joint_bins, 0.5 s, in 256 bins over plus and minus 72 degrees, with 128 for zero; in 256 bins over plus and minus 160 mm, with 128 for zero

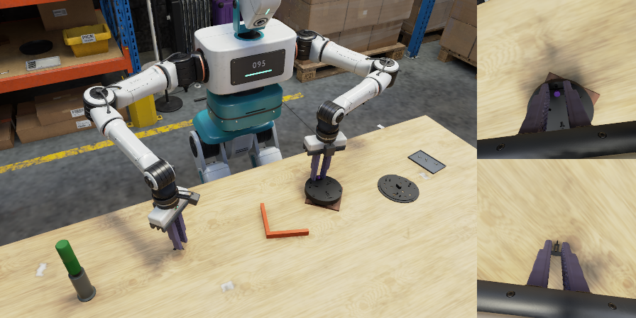R joints 99 69 -112 91 -85 69 162, 481 -415 31, 9 8 -99, 63 -78 -1, 17. L joints 86 32 -93 106 -94 86 -116, 422 105 47, -1 -1 -100, 18 98 -1, 25. Torso joints 283. Base. Camera 1163 -539 927, -69 32 -65, 42 91 0

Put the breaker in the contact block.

128 128 128 128 128 128 128 34 128 128 128 128 128 128 128 79 128 128 128 128
